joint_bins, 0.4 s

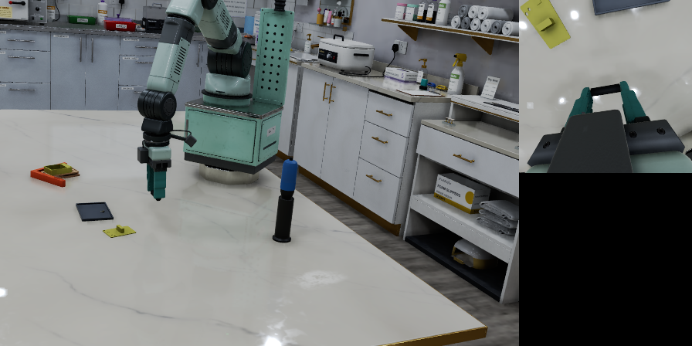R joints -5 51 -4 107 11 24 35, 459 -10 76, -2 3 -100, -69 -73 0, 48. Camera 1778 731 598, -90 -32 -29, -36 93 10

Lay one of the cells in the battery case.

164 120 123 146 141 117 127 122
